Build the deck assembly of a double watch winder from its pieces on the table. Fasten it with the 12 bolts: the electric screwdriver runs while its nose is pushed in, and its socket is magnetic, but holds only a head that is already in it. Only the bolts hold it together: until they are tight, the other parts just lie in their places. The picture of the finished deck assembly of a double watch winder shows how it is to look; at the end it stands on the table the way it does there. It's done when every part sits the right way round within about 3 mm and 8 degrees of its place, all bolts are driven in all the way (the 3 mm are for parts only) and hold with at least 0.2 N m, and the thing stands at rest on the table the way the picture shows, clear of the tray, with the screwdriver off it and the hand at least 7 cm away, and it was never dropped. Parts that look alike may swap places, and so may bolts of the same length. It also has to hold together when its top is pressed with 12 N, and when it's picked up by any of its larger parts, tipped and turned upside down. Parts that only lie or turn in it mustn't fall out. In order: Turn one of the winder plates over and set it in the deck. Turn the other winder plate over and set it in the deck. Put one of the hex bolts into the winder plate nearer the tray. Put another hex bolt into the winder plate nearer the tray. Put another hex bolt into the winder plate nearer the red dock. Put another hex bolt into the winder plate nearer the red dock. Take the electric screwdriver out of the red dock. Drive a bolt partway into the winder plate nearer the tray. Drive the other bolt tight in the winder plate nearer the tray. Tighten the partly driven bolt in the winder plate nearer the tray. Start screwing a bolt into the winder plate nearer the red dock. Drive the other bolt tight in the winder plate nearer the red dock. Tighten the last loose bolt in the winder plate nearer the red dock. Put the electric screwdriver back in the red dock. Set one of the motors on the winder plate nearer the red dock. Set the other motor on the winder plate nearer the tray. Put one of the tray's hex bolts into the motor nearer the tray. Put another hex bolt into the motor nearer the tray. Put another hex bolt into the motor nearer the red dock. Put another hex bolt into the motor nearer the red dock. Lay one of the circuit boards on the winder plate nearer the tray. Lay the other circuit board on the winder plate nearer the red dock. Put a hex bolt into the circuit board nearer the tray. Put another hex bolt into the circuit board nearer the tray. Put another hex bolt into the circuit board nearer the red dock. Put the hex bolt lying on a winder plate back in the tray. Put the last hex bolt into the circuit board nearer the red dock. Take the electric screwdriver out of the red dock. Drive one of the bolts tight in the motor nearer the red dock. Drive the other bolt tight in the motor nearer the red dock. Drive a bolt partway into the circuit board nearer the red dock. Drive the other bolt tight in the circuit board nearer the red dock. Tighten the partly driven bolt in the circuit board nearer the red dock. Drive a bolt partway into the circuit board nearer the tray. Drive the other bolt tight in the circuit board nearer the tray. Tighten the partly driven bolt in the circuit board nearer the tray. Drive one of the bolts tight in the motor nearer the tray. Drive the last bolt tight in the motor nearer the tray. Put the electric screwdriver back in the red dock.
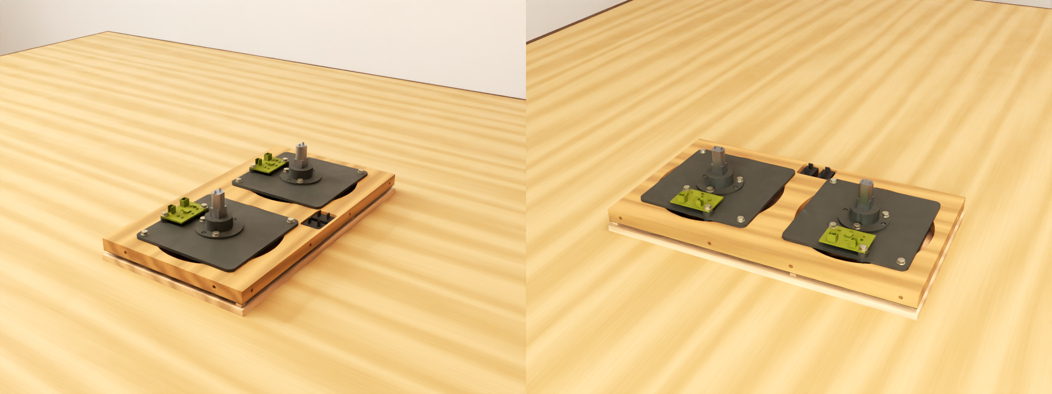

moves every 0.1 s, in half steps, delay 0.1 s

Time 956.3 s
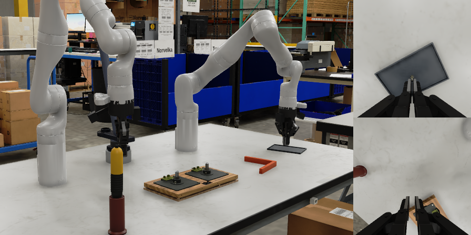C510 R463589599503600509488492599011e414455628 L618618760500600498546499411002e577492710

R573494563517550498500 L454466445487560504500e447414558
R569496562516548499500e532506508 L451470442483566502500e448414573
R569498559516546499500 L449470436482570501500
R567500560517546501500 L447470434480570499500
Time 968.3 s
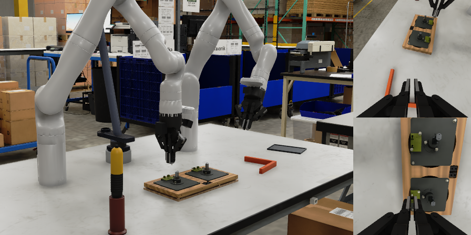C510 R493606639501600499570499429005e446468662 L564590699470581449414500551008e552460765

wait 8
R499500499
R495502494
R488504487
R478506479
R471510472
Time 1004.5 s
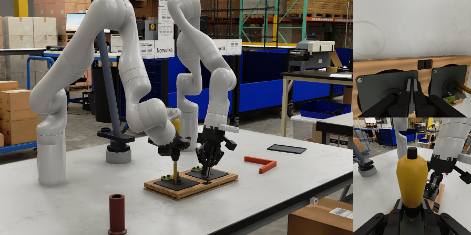C510 R497592622525547585596498473030e452489591 L523618640482597481431474432004e505479691

hold
hold
hold
hold
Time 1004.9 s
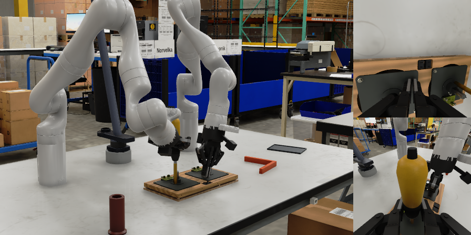C510 R497592622525547585596498473030e452489591 L523618640482597481431474432004e505479691

hold
hold
hold
hold
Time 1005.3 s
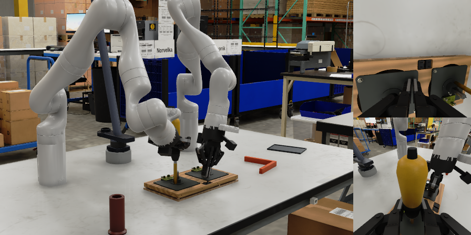C510 R497592622525547585596498473030e452489591 L523618640482597481431474432004e505479691

hold
hold
hold
hold
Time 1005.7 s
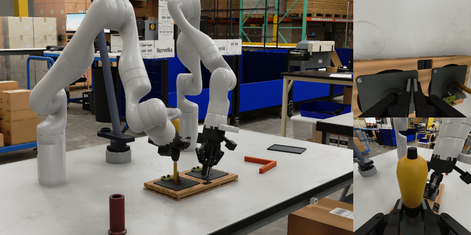C510 R497592622525547585596498473030e452489591 L523618640482597481431474432004e505479691

hold
hold
hold
hold
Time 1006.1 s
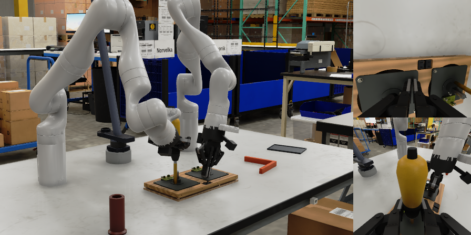C510 R497592622525547585596498473030e452489591 L523618640482597481431474432004e505479691

hold
hold
hold
hold
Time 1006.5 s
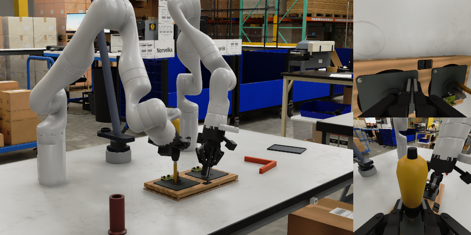C510 R497592622525547585596498473030e452489591 L523618640482597481431474432004e505479691

hold
hold
hold
hold
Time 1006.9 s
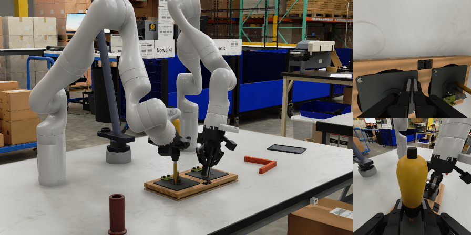C510 R497592622525547585596498473030e452489591 L523618640482597481431474432004e505479691

R499506499
R499502499
R499492499
R499480499
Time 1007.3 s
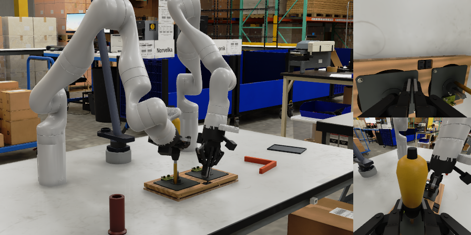C510 R497591622525547585596499473030e452489591 L523619640482597481431474432004e505479691

R497462500
R496444504
R495448515
R495462527
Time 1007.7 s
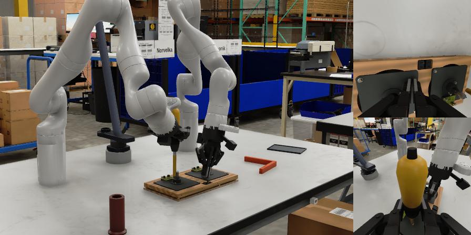C510 R496582624524548584596499473030e448482596 L523619640482597481431474432004e505479691

R494486535
R493512537
R495526524
R498528507
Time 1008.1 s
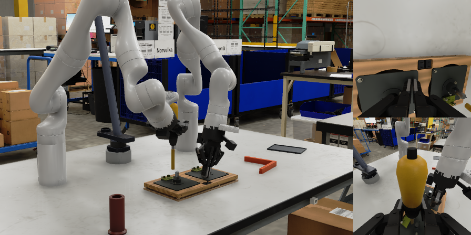C510 R495583630524548584596499473030e448480598 L523618640482597481431474432004e505479691

R500520500
R501510499
R501504499
hold
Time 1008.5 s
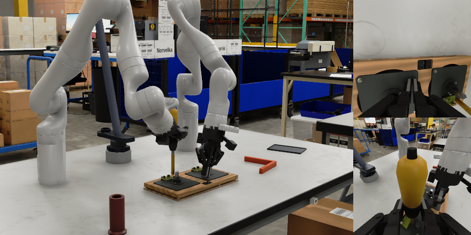C510 R495586630524548584596499473030e449482597 L523619640482597481431474432004e505479691

R500500500
hold
hold
R500498500
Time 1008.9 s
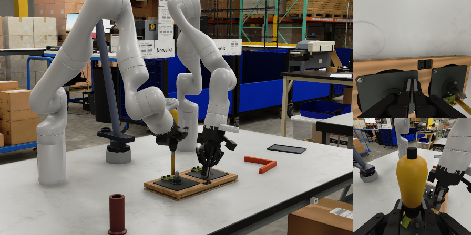C510 R495586630524548584596499473030e449482597 L523619640482597481431474432004e505479691

hold
hold
hold
hold
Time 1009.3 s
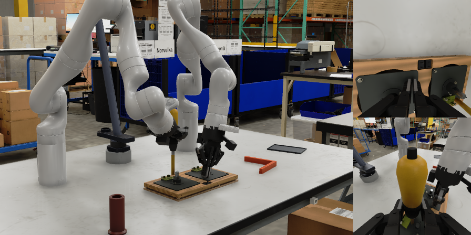C510 R495586630524548584596499473030e449482597 L523619640482597481431474432004e505479691

R500500500
R500504500
R500510500e510506502
R499512499
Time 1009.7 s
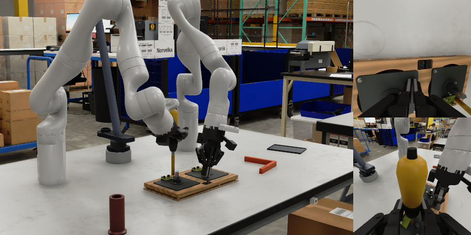C510 R495587630524548584596499473030e450483597 L523619640482597481431474432004e505479691

R500508500
R500506500
R500506500
R500506500
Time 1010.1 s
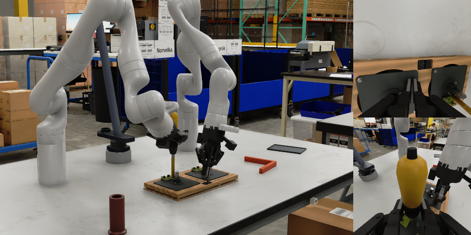C510 R495589630524548584596499473030e451484596 L523619640482597481431474432004e505479691

R500504500
R500504500
R499506499
hold
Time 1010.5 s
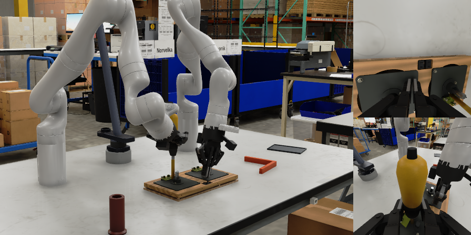C510 R495590630524548584596499473030e452485596 L523619640482597481431474432004e505479691

R499506499
R499506501
R500504503
hold
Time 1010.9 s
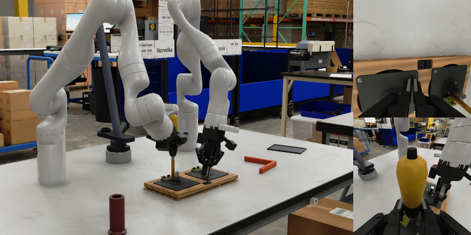C510 R495590630525548584596499473030e452485596 L523619640482597481431474432004e505479691

R499504501
R497504500
hold
R499506499
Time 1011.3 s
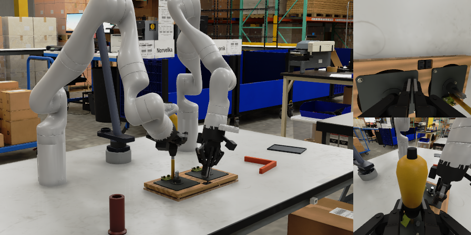C510 R495590630525548584596499473030e452485596 L523619640482597481431474432004e505479691

R500506500
hold
hold
hold
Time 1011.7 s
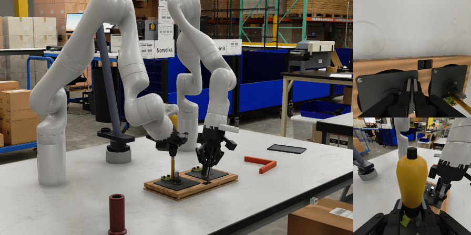C510 R495590630525548584596499473030e452485596 L523619640482597481431474432004e505479691

hold
hold
hold
R499508499
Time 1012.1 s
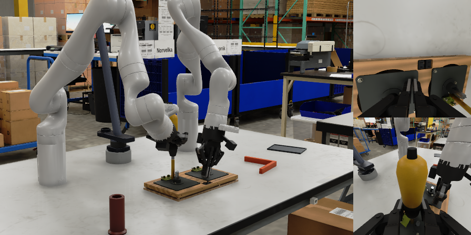C510 R495590630525548584596499473030e452485596 L523619640482597481431474432004e505479691

R499510499
R499510499
R499510499
R497510500
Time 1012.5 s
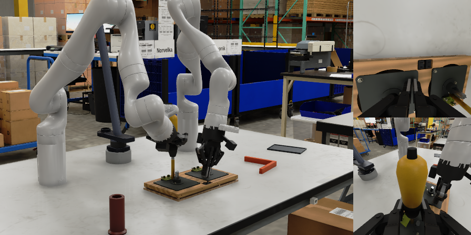C510 R495591630525547585596499473030e452485595 L523619640482597481431474432004e505479691

R497510500
R497510500
hold
hold
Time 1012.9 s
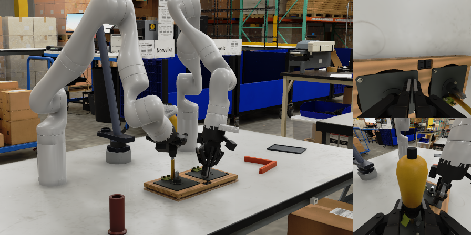C510 R495591630525547585596498473030e452486595 L523619640482597481431474432004e505479691

R499510499
R499512499
hold
hold
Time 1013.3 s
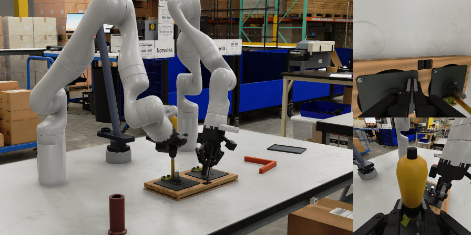C510 R495591630525547585596498473030e452486595 L523619640482597481431474432004e505479691

R497512500
hold
hold
hold
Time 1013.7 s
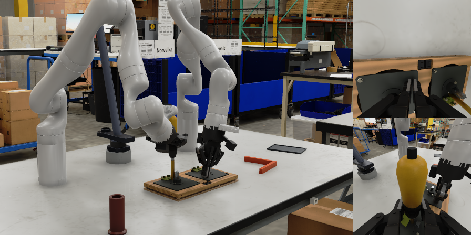C510 R495591630525547585596498473030e452486595 L523619640482597481431474432004e505479691

R500514500
hold
hold
R497514500
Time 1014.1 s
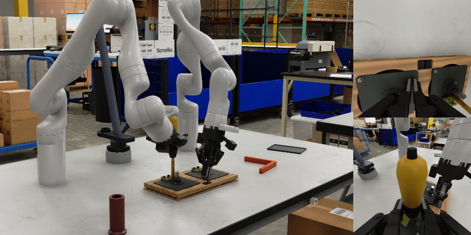C510 R495592630524547585596499473030e452486595 L523619640482597481431474432004e505479691

hold
hold
hold
hold
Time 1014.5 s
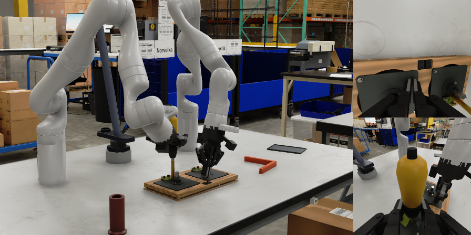C510 R495592630525547585596498473030e452486595 L523619640482597481431474432004e505479691

hold
hold
hold
hold
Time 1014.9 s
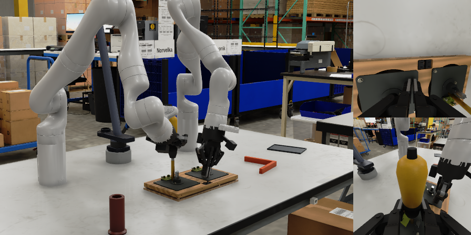C510 R495592630525547585596498473030e452486595 L523619640482597481431474432004e505479691

hold
hold
hold
hold
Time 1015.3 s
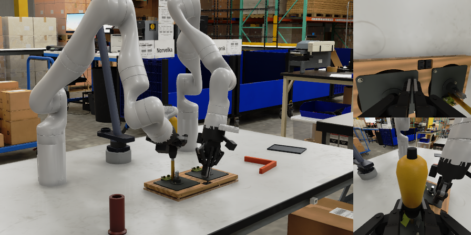C510 R495592630525547585596498473030e452486594 L523619640482597481431474432004e505479691

hold
hold
hold
hold
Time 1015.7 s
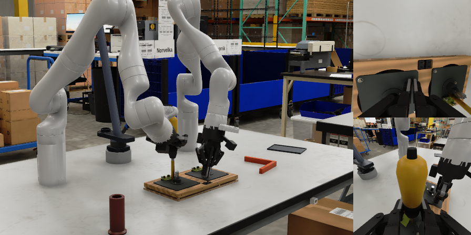C510 R495592630524547585596498474030e452486595 L523619640482597481431474432004e505479691

hold
hold
hold
hold
